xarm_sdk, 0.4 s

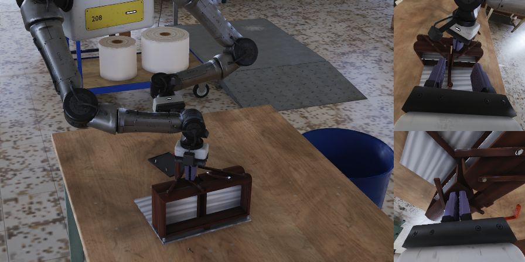R 467 38 179, -1 0 -100, 73 68 -1, 6. L 309 84 273, 90 -26 -36, -27 -96 0, 54. Base. Camera 1778 -906 1174, -71 52 -46, 58 81 2
right.set_servo_cartesian([466.9, 37.6, 179.3, -179.7, -0.1, 132.8])
right.set_gripper_position(54)
left.set_servo_cartesian([309.0, 84.1, 273.4, 179.6, -68.9, -15.5])
left.set_gripper_position(488)
base.move(0.0, 0.0, 0.0)

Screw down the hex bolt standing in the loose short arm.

right.set_servo_cartesian([468.6, 36.9, 179.2, -179.9, -0.1, 106.9])
right.set_gripper_position(189)
left.set_servo_cartesian([309.4, 84.3, 273.5, 179.6, -68.9, -15.6])
base.move(0.1, 0.2, 0.0)
